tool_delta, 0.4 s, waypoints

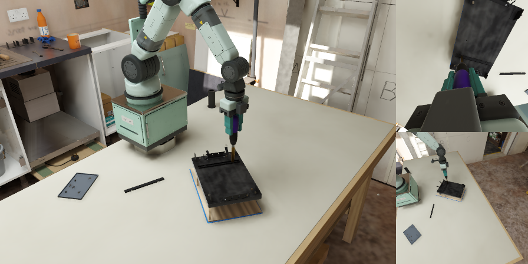R 108 615 1086, -1 100 0, -78 0 -63, 34. Camera 838, -2 50 87, 100 3 0

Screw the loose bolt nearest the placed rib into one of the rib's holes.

R500500504500500500490
